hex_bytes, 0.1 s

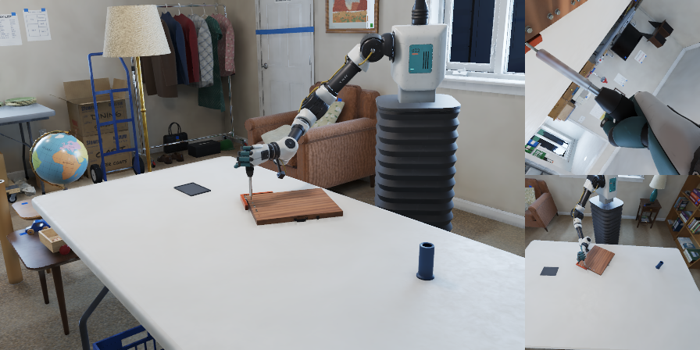R -132 508 1870, -99 2 13, -13 -2 -99, 0, tips 35 64 103, 20 38 68, 6 37 67, -9 34 62, -23 34 57. Base. Camera 692, -1 29 96, 100 4 0

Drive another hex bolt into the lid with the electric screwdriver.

8157CF7E2800800800FFF800800800800800800800800800800800800800800800800800800
